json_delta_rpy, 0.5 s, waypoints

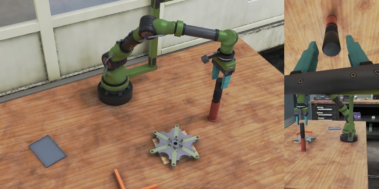R 341 335 229, 0 0 -100, -100 0 0, 58. Camera 1294 -541 1290, -65 35 -68, 45 89 3

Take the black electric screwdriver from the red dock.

{"arm": {"position": {"x": 0.1, "y": 0.6, "z": -58.9}, "rotation": {"roll": 0.1, "pitch": 0.0, "yaw": 0.0}}}
